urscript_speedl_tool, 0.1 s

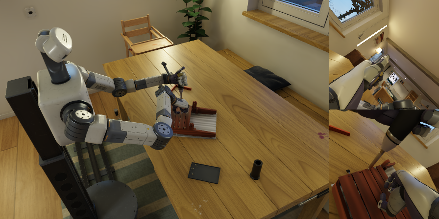R 32 969 1145, 0 100 1, 94 0 35, 7, tips 18 31 107, 18 62 108, 7 44 74, -10 40 66, -22 40 59. L 23 758 1179, -15 -23 -96, -94 33 7, 0, tips 69 -93 80, 22 -49 86, 5 -43 81, -11 -41 78, -29 -44 74. Base. Camera 1037, -4 63 78, 100 7 0

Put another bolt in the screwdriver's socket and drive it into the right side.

speedl(in_tool([0.000, 0.000, 0.000, 0.00, 0.00, 0.00]), a=5) # right
rq_move(237) # right
set_thumb([0.000, 0.000, 0.000]) # right
set_index([0.000, 0.000, 0.000]) # right
set_middle([0.000, 0.000, 0.000]) # right
set_ring([0.000, 0.000, 0.000]) # right
set_little([0.000, 0.000, 0.000]) # right
speedl(in_tool([-0.006, 0.000, 0.001, 0.00, 0.00, 0.00]), a=5) # left
rq_move(255) # left
set_thumb([0.000, 0.000, 0.000]) # left
set_index([0.000, 0.000, 0.000]) # left
set_middle([0.000, 0.000, 0.000]) # left
set_ring([0.000, 0.000, 0.000]) # left
set_little([0.000, 0.000, 0.000]) # left
set_base([0.000, 0.000, 0.00])
